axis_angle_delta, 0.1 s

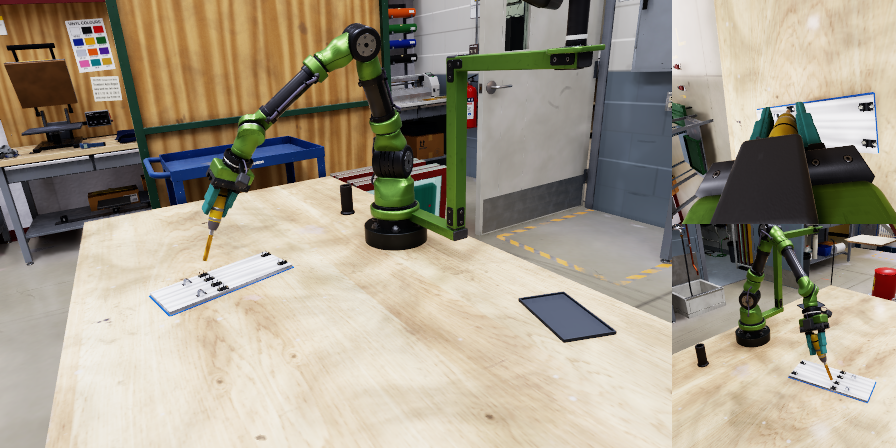R 455 -86 159, 46 -30 -84, -89 -21 -42, 33. Camera 621 1013 473, -38 -86 -33, -90 43 -8

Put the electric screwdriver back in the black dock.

position: -1.1 -1.1 1.4; rotation: 0.04 0.88 -0.48 1.1; gripper: 0.0
